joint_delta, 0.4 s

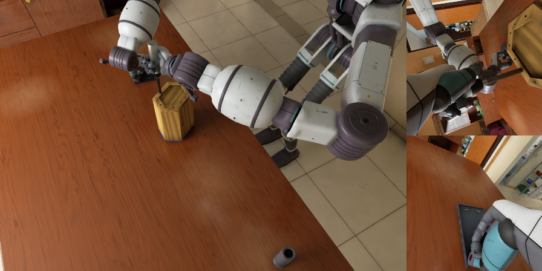R joints 112 33 -109 73 -92 105 -5, 757 -304 2, -1 -1 -100, -69 -72 2, 0, tips 24 49 133, 28 65 134, 9 55 83. L joints 110 45 -82 102 -67 27 73, 820 -23 318, 80 -46 -39, 52 86 4, 0, tips 85 -117 98, 31 -42 86, 7 -40 72. Torso joints 415. Base. Camera 962 710 1008, -26 -49 -83, -89 46 1

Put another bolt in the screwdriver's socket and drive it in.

R540501463523537493510500t501503499i500499500m500500500 L321526674495718485258500t498499501i500499494m500494498 T499 B500500500
